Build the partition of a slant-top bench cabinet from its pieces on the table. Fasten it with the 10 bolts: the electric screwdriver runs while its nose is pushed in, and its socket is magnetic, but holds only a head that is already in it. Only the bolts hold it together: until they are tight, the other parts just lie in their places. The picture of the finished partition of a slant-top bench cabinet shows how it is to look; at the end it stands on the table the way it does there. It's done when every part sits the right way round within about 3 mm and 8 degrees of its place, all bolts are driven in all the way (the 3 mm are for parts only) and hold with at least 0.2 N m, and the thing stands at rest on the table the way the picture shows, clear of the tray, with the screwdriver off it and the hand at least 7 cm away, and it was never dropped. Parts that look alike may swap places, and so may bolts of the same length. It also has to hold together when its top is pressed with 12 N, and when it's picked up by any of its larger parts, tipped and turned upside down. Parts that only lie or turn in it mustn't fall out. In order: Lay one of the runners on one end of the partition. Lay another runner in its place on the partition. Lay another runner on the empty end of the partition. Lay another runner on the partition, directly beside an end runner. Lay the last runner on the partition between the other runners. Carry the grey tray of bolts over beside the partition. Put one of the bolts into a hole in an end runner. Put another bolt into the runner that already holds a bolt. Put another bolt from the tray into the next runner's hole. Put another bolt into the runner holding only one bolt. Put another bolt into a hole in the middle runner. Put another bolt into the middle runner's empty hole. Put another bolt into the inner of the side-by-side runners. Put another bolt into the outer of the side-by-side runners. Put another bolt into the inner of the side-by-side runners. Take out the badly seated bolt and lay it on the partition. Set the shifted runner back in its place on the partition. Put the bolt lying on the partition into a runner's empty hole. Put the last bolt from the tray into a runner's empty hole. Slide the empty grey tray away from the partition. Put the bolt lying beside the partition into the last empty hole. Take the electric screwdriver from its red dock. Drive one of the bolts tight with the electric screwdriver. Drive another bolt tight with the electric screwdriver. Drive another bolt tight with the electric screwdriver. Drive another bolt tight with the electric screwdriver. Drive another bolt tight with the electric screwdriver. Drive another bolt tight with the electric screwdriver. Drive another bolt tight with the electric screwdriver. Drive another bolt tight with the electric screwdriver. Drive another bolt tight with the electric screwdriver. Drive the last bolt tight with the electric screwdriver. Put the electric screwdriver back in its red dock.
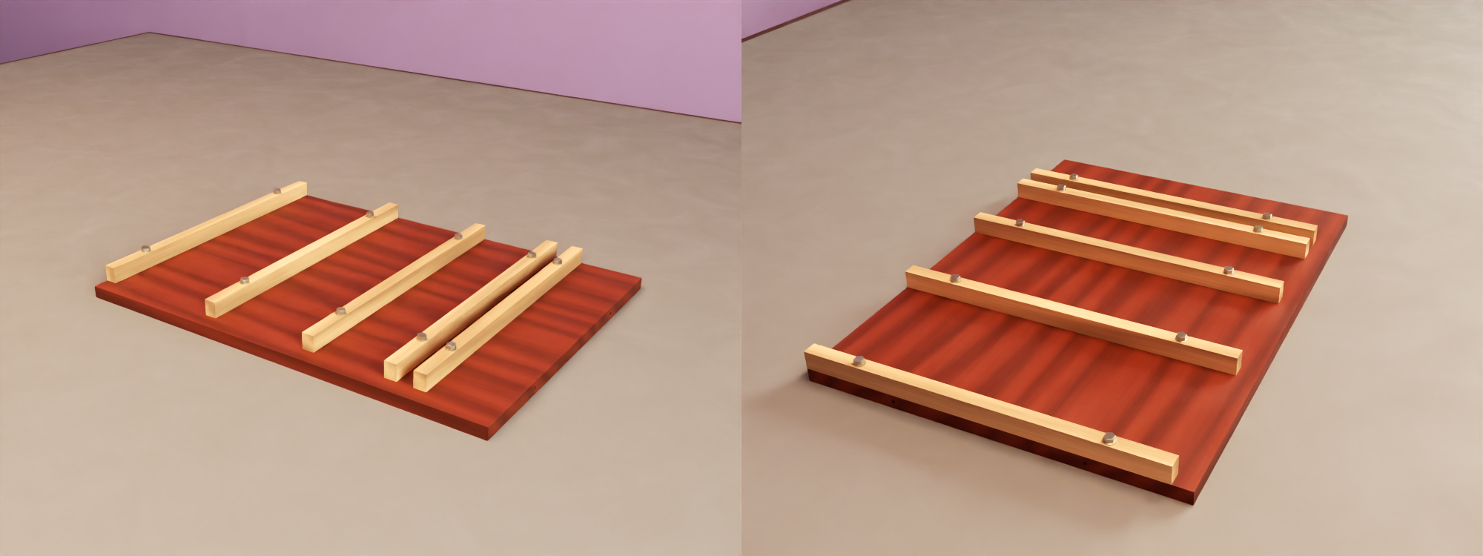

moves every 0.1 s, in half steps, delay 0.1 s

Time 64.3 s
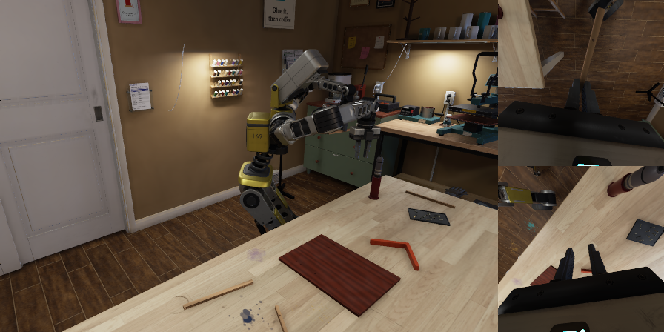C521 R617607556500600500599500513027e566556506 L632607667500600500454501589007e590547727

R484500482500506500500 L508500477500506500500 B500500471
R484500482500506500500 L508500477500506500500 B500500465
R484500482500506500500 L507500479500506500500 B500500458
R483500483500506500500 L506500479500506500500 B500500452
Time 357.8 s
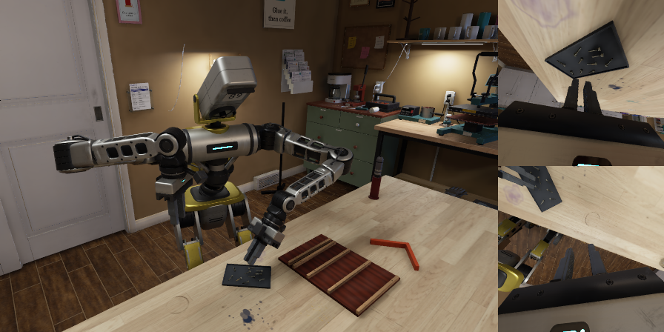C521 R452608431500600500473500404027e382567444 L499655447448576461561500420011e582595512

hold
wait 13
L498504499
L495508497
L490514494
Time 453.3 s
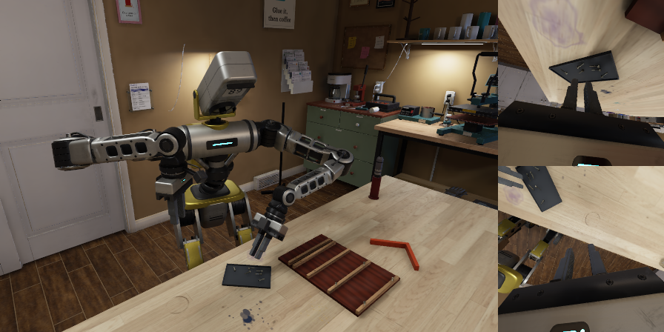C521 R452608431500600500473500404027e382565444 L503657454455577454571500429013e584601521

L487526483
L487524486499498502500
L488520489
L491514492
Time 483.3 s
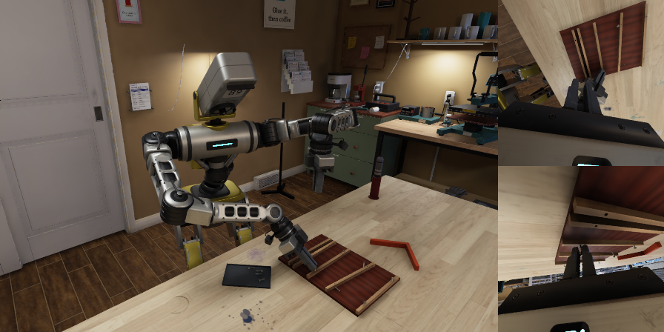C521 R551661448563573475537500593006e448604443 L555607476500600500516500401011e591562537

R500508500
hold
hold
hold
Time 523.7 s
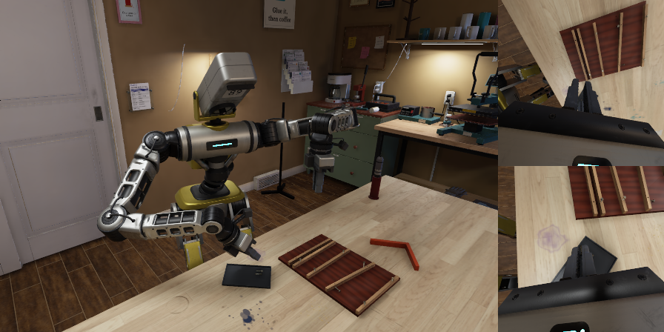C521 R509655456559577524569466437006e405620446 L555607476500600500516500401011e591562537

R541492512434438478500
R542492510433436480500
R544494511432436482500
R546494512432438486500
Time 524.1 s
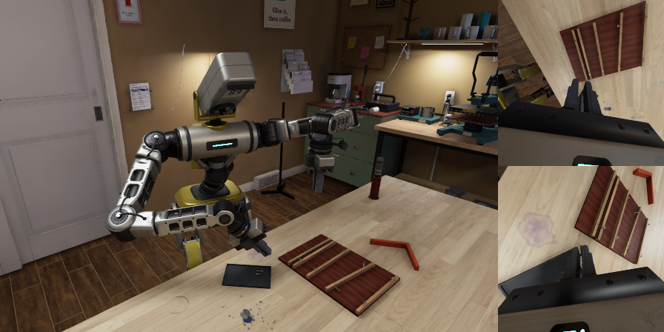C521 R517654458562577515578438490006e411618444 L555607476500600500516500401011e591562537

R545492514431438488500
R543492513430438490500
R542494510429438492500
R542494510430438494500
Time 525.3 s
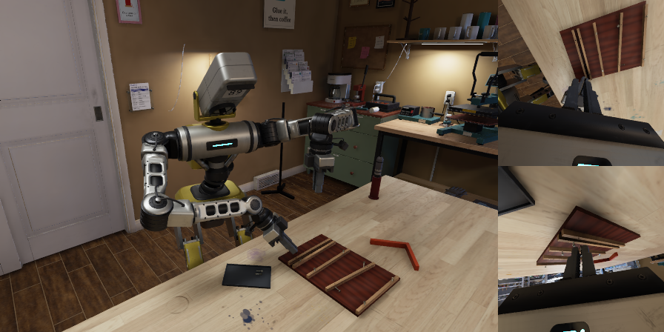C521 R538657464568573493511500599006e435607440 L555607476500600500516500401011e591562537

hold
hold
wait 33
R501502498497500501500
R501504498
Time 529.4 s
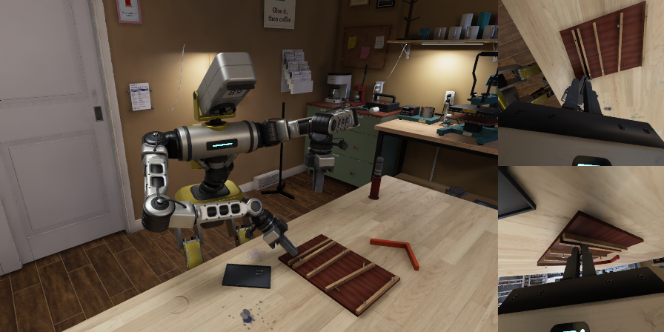C521 R538659463567573489511504599006e436608440 L555607476500600500516500401011e591562537

R499510502499500502500
R500508500
R500508500
R500508500
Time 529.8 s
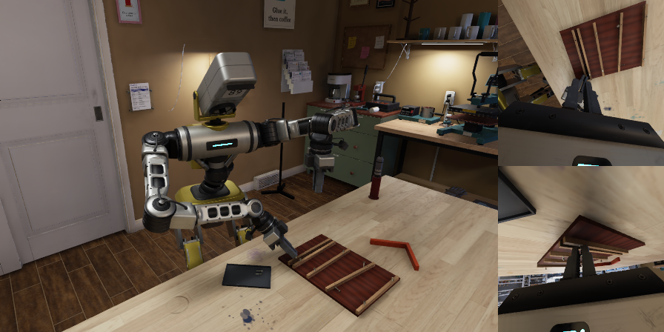C521 R538662464567573489511505599006e436609441 L555607476500600500516500401011e591562537

hold
hold
hold
hold
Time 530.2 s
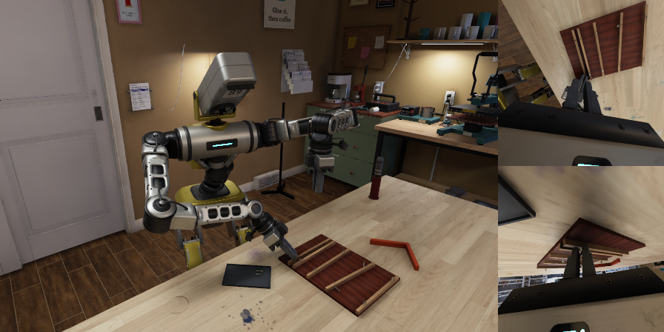C521 R538662464567574489511505599006e437609441 L555607476500600500516500401011e591562537

hold
R500500500498500499514
R500500500498500499505
hold
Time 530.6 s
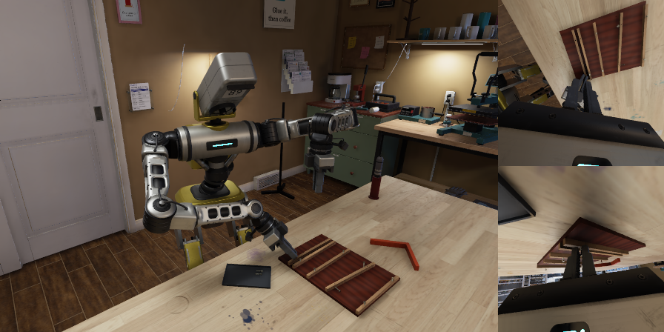C521 R538662464567573488511506599019e436609441 L555607476500600500516500401011e591562537

hold
hold
hold
hold
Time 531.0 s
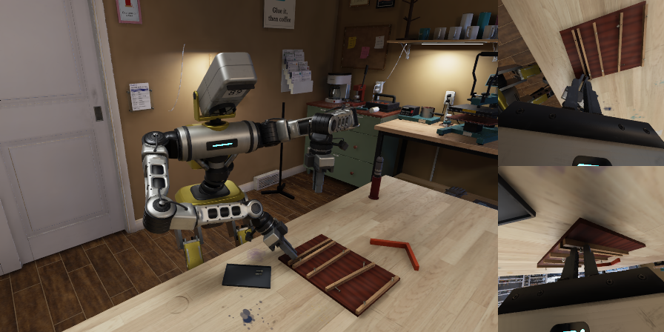C521 R538662464567573488511506599011e436609441 L555607476500600500516500401011e591562537

hold
hold
hold
hold
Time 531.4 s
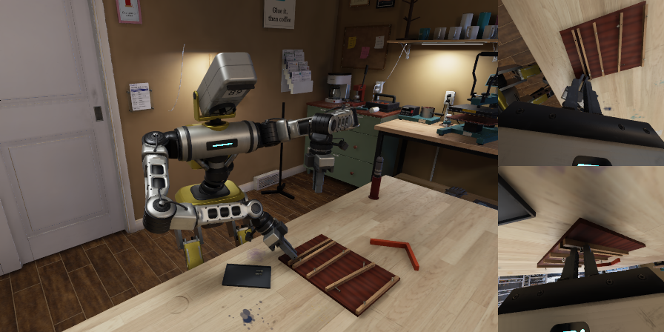C521 R538662464567573488511506599011e436609441 L555607476500600500516500401011e591562537

hold
hold
hold
hold
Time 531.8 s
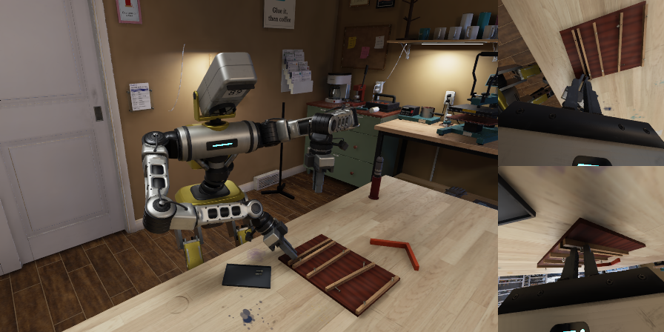C521 R538662464567573488511506599011e436609441 L555607476500600500516500401011e591562537

hold
hold
hold
hold
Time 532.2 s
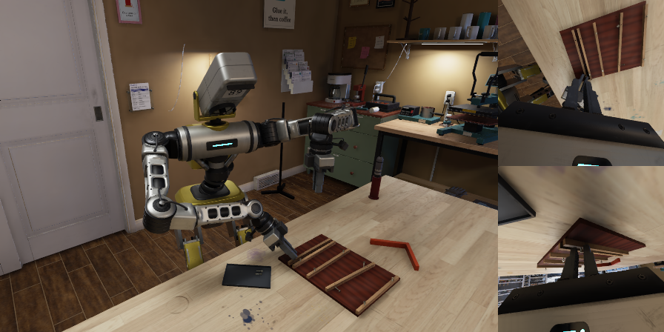C521 R538662464567573488511506599011e436609441 L555607476500600500516500401011e591562537

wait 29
R502492501
R502484501
R497474501502500501500
R491464499506504501500
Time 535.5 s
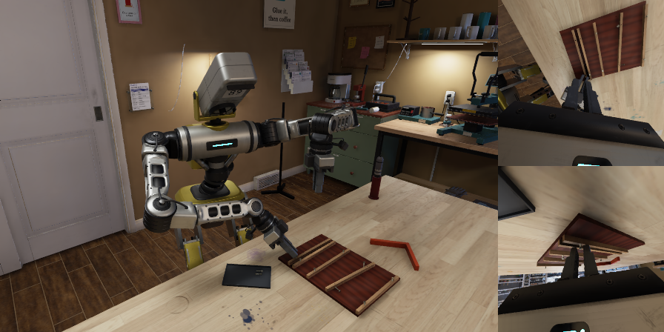C521 R538659464567573488511506599011e437608441 L555607476500600500516500401011e591562537

R483458493515516502500
R474456490527530502500
R462462483540548502500
R455466479552562502500
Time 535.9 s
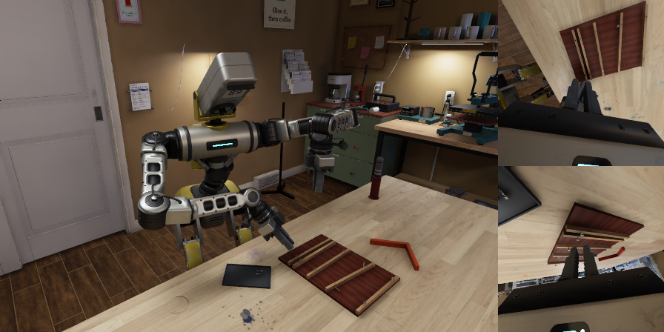C521 R534650462564576489528491596011e434605439 L555607476500600500516500401011e591562537

R448470477556570502500
R445470480557572505500 L498502499
R443470479555574504500 L493510496500494500500
R445470475553578505500 L483520493500488500503
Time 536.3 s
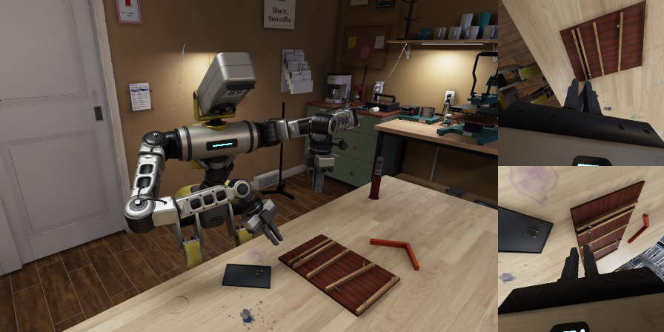C521 R521642457556583490575456550011e423608438 L554608475500600500517500402011e591562537

R443472474552580506500 L465536489500476500500
R442472476550580505500 L450550487500466500504
R443472479547580506500 L441560482500458500500
R445472480544582507500 L437566478500454500504
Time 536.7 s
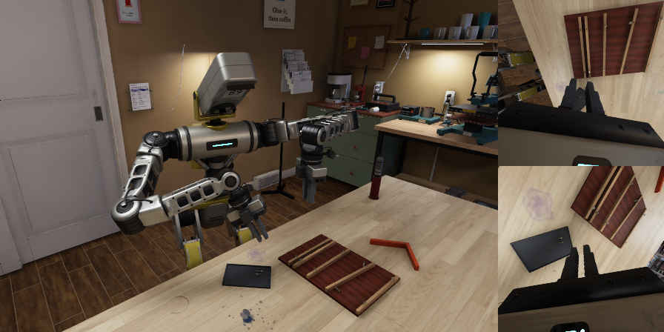C521 R508636452546588492586453481011e416609438 L544618472500600500540500408018e589563529

R443470479543584506500 L436570475500452500500
R441470478540586507500 L436572475500450500503
R444470477537586507500 L437572478499450502500
R444470477536586509500 L439572481499450502500
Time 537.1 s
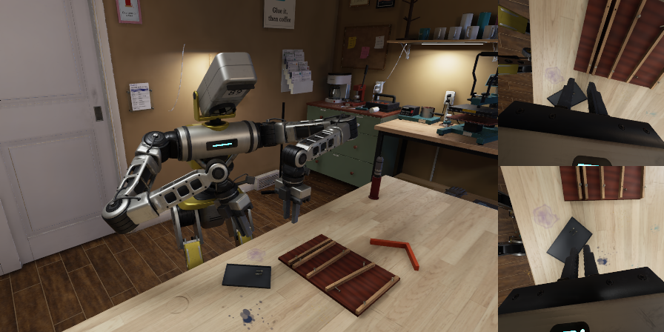C521 R495629447537593493555472421011e411608438 L530634467500600500571500429025e583567514

R444470477534588508500e473472494 L437570480498450499500
R443470479532588509500e464454491 L434566478498450499500
R442470481529590510500e461446492 L440562480500454500500
R444470482526590510500e459442495 L448558482499460502500
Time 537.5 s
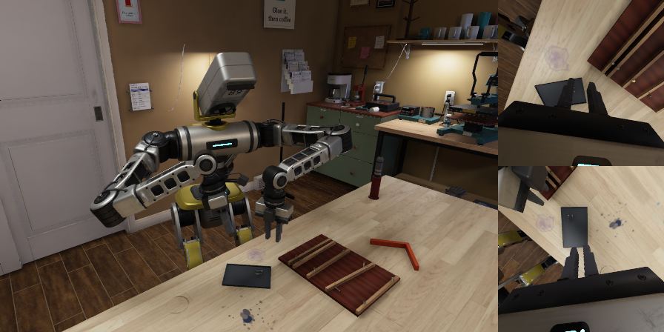C521 R484623443527596495503494400011e405602437 L518647463500600500590500456025e576572504

R445472480524590511500e458438497 L460546486499470502500
R443470479521592512500e460444502 L474530490500480500500
R443470479519592511500e462448506 L487514495498490499500
R444472477515592511500e463452509
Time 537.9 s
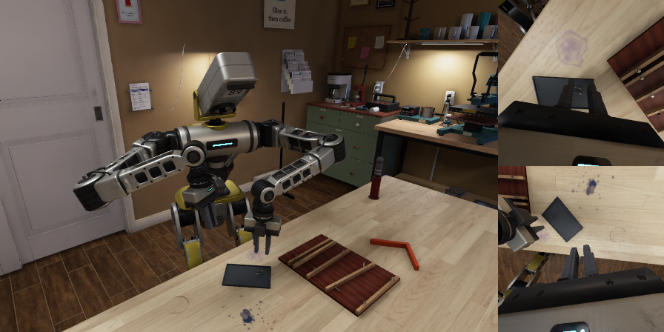C521 R470616437515599497432508428011e394587437 L510656460500600500597500475025e568578496

R443474479514592512500e465456512
R443472479512592511500e467452513 Le502498501
R447476479509586512500e469456514
R452478479507576511500e477464512 Le502506501
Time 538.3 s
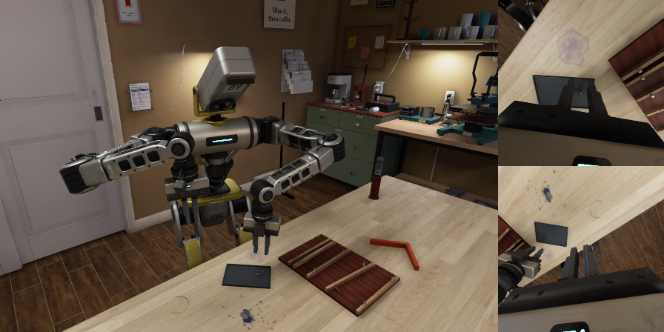C521 R458610433505600499401505488011e387577440 L510656460500600500597500475025e568577496

R463482484504558509500e481468512
R475488491501538505500 Le503506502
R489490496501518503500
R497498498499506502500
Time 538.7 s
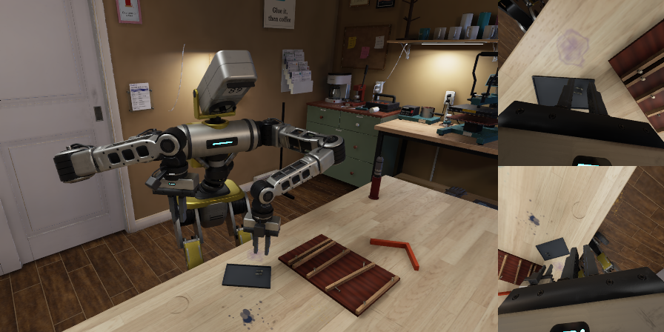C521 R452607430501600500402501519011e384572442 L510656460500600499597500475025e569578496

hold
R502500501
hold
hold
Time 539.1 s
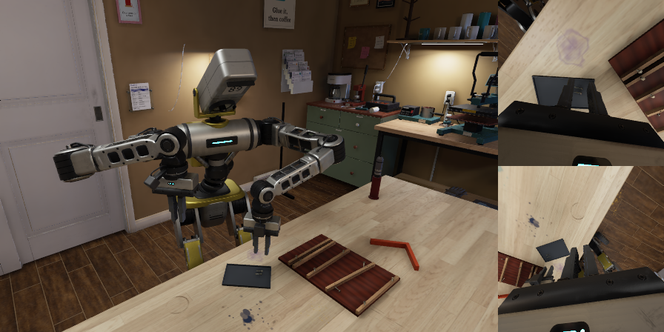C521 R452607430500600500402500520011e384572442 L510656460500600500597500475025e569578496

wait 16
L499502497
L499506495500498500500
L497514489
L497522482500498500500
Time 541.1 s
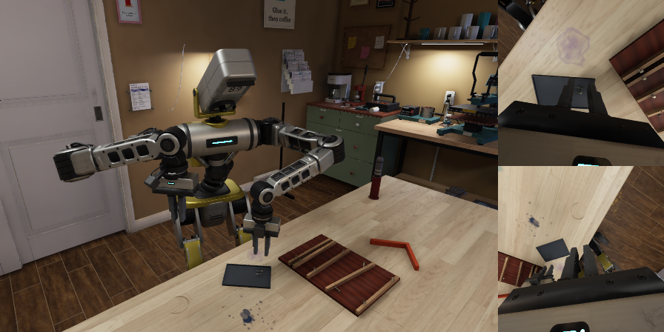C521 R452607430500600500402500520011e384572442 L509657459500600500597500476025e568579495

L497526477
L497528477500498500500
L498526480500498500500
L496526486500498500500
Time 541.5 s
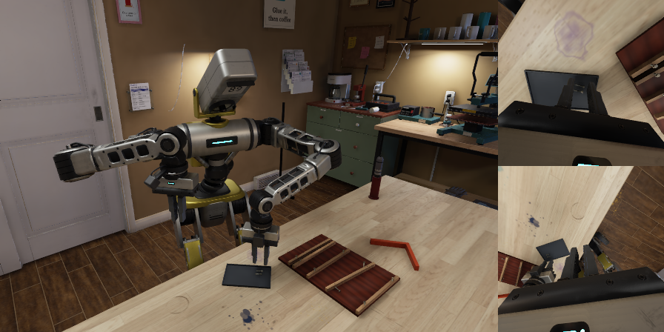C521 R452607430500600500402500520011e384572442 L509663455500600500597500477025e565582493

L498522492
L498518496
L498512499
L500508500
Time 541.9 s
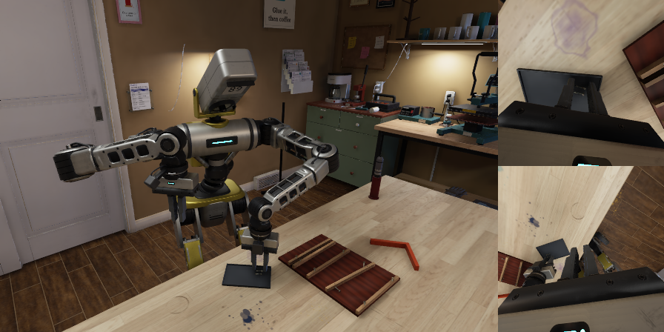C521 R452607430500600500402500520011e384572442 L508667453500600500597500477025e563585492

hold
hold
L500500500500498500475
hold
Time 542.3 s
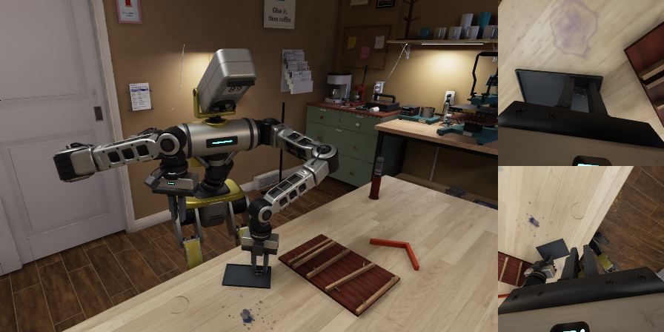C521 R452607430500600500402500520011e384572442 L508668453500600500598500478020e563586492

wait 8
L498498499
L498494499
L496490500
L489490503
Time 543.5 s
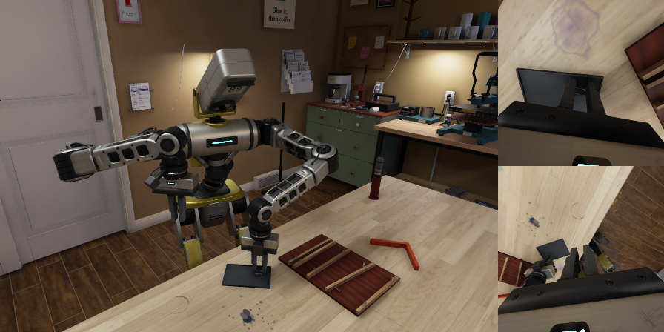C521 R452607430500600500402500520011e384572442 L508667453500600500598500478020e563585492

L480490502
L474494501
L474500501
L482508499
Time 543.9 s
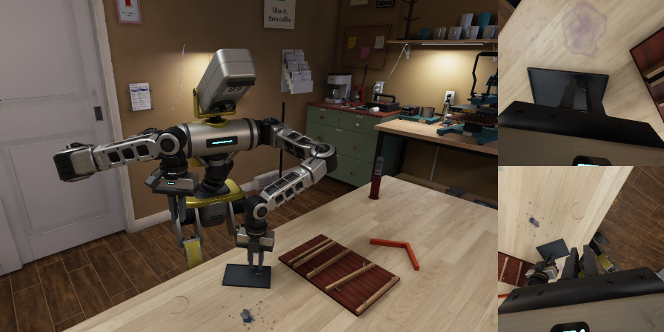C521 R452607430500600500402500520011e384572442 L504665453500600500598500478020e561585490

L489510499
L496510500
L499508502
hold
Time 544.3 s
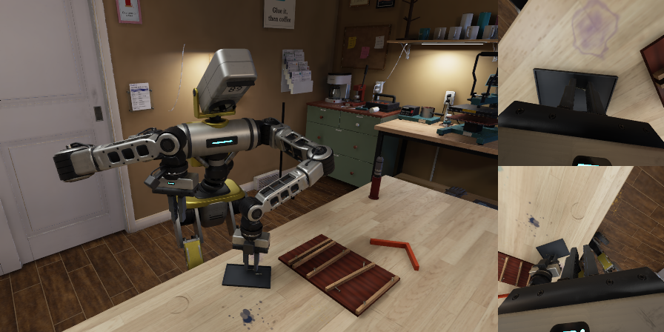C521 R452607430500600500402500520011e384572442 L501667453500600500598500478020e559586489

L500502500499500502514
L500500500499500502504
hold
hold
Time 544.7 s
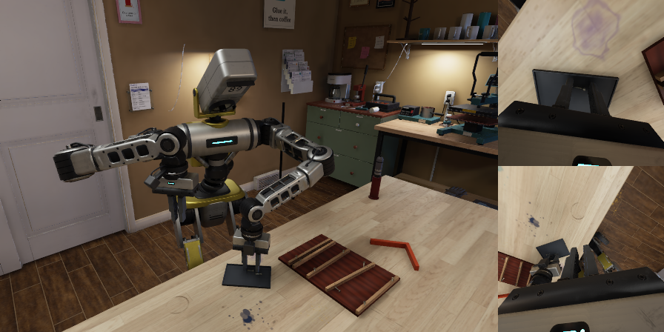C521 R452607430500600500402500520011e384572442 L501668454499600500598501478024e559587489

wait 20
L500498500
L499492497
L499480497500502500500
L500470500502504501500
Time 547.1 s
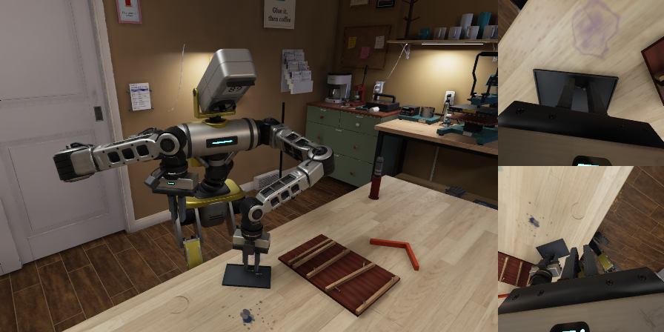C521 R452607430500600500402500520011e384572442 L501666453499600499598500478024e559586489

L502466501501512505500
L504468498500524512500
L506476497499540518495
L509484496499556525500
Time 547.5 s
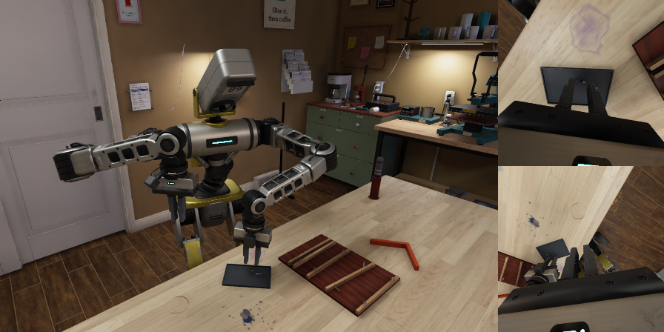C521 R452607430500600500402500520011e384572442 L502659453493600500593506465024e564583492

L511492497497566530491
L512494495493570533500
L512494495489572535500
L512494495484570537500
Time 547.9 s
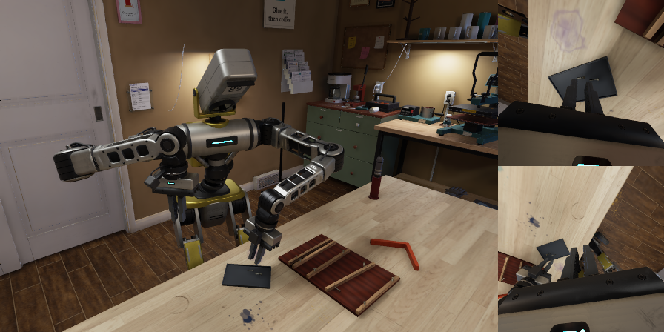C521 R452607430500600500402500520011e384572442 L504657452475597504568521429015e570587497

L514496496479568536500
L515496495476566537500
L512496495474562538503
L509496496473556535500
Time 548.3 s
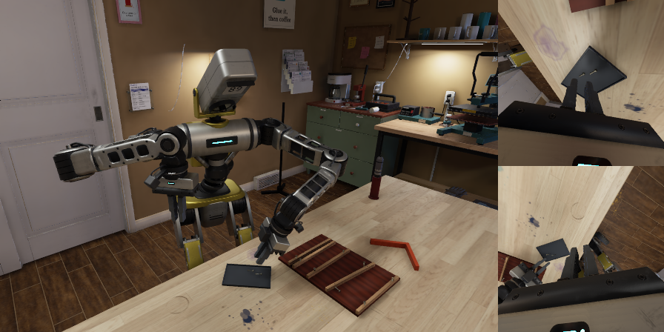C521 R452607430500600500402500520011e384572442 L507656451453588510518520404015e574594504

L508496498474546529496
L507496500482532520500
L504498500489518512500
L503500499
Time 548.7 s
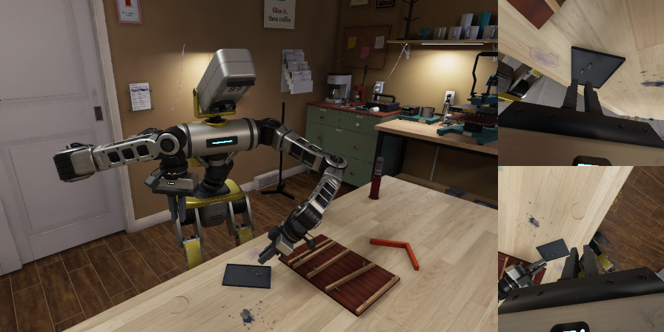C521 R452607430500600500402500520011e384572442 L509655451438577514480501402013e575601507

hold
hold
hold
hold
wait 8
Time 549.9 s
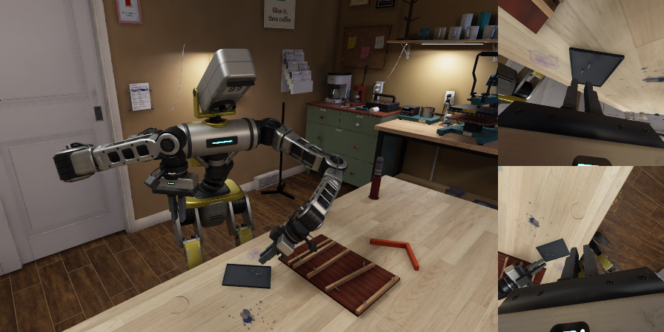C521 R452607430500600500402500520011e384572442 L509655450437577514479500402013e575601507

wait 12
L497502501
L493506500
L488514500
L486522501
L482526503
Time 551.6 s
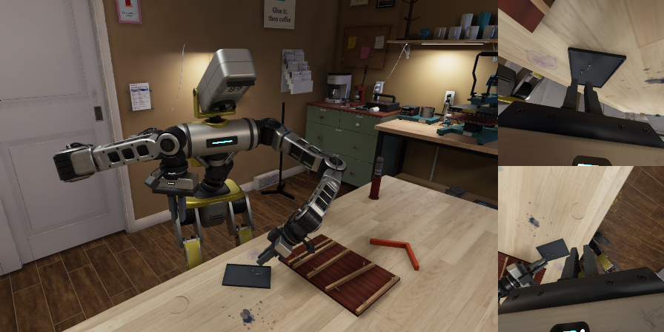C521 R452607430500600500402500520011e384572442 L508657451437577514479500402013e574602507

L481528505
L482528503
L485524503
L487520502
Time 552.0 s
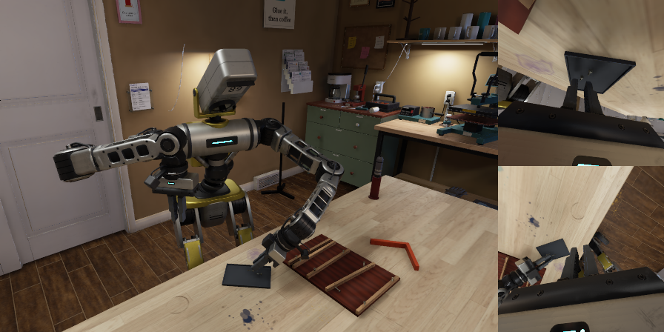C521 R452607430500600500402500520011e384572442 L504663451437577514478500402013e572605506

L489516503
L492510502
L496506500
L498504499
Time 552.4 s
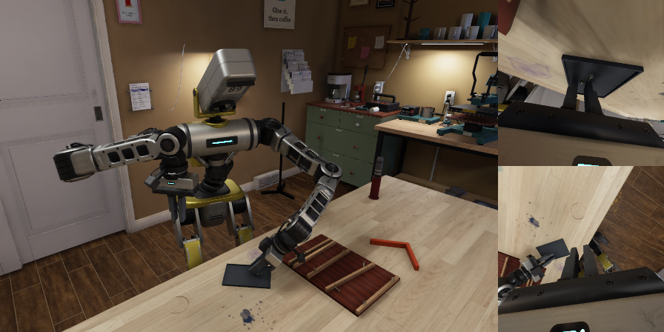C521 R452607430500600500402500520011e384572442 L502666452437577514479500402013e571607505

hold
L500502500500500500486
hold
hold
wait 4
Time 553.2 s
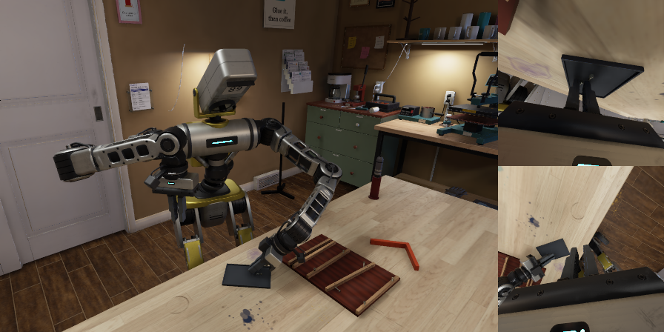C521 R452607430500600500402500520011e384572442 L501666452437577514478500402006e570607505

hold
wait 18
L500494500
L500484500e506486497
L503470502503498499500
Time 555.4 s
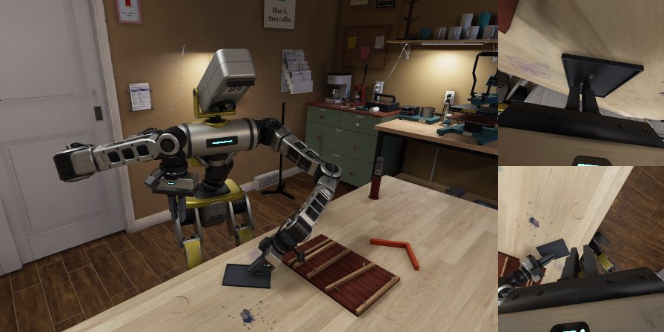C521 R452607430500600500402500520011e384572442 L501665452437577514478500402006e570607505

L511464504507492500500
L525466509518480497500
L539472516531466495500
L555480525544450491500
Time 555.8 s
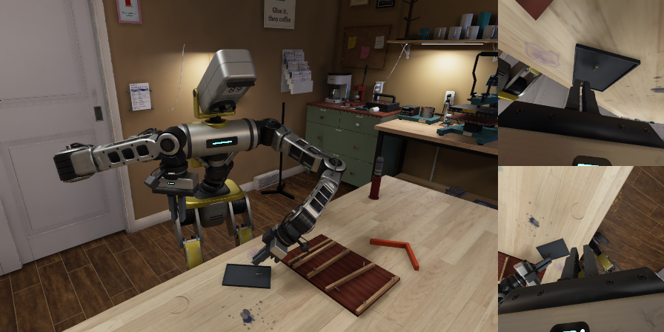C521 R452607430500600500402500520011e384572442 L505658453437577514490510401006e574602506

L568486530555438488500
L573490533561434486500
L572492535562432485500
L572492535562432485500
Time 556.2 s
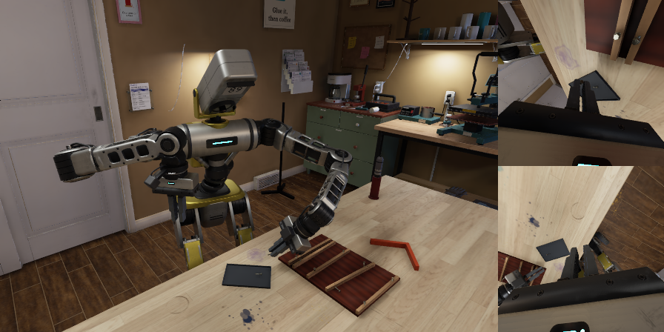C521 R452607430500600500402500520011e384572442 L520655460437576516536547419006e581597514

L573492533562432485500e526470535
L575496529563432483500
L576496528563432483500
L579494531563432483500
